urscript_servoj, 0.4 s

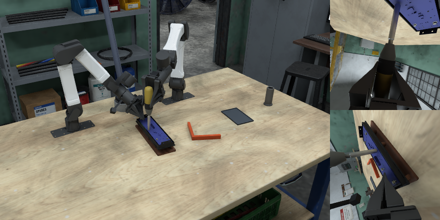R joints 81 -5 149 -7 130 -63, 243 -26 63, 72 42 -55, -41 -38 -83, 0. L joints 47 -7 124 -5 75 -5, 331 -47 178, 43 -83 -37, 89 46 -1, 36. Camera 1456 -687 853, -74 48 -48, 54 84 0
servoj([1.4194, -0.0889, 2.5970, -0.1301, 2.2732, -1.0961]) # right
rq_move(255) # right
servoj([0.8186, -0.1221, 2.1625, -0.0806, 1.3148, -0.0929]) # left
rq_move(132) # left

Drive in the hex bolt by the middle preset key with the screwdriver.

servoj([0.8188, -0.1221, 2.1650, -0.0835, 1.3151, -0.0930]) # left
rq_move(166) # left
